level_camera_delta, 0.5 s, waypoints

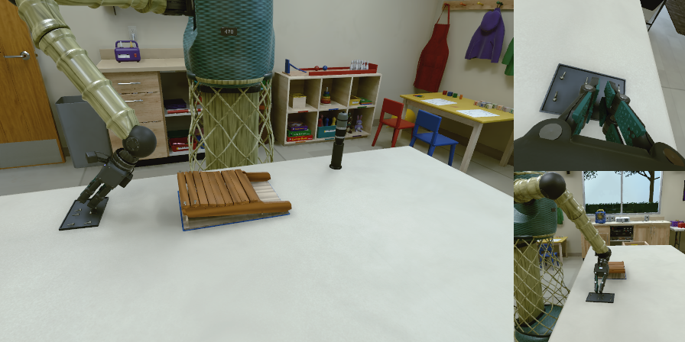R -467 475 761, -69 72 -9, -15 -2 99, 12. Base. Camera 517, 1 45 89, 100 -2 0

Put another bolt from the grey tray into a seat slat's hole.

R505509500498500516500 B500500500
